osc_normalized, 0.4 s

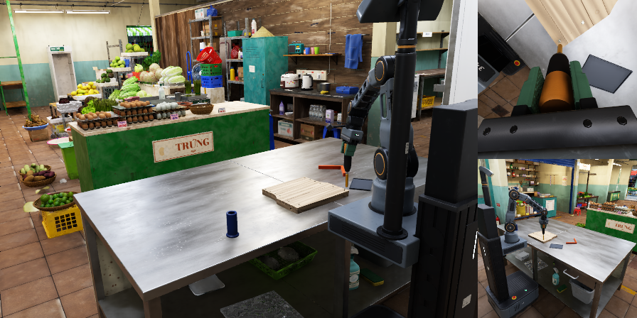R 389 -132 966, 8 18 -98, 91 -42 0, 32. Base. Camera -700 1111 1415, 81 -51 -28, -54 -84 -4

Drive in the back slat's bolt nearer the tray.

[0.031, 0.050, -0.005, 0.000, 0.000, 0.000, 1.00, 0.000, 0.000, 0.000]
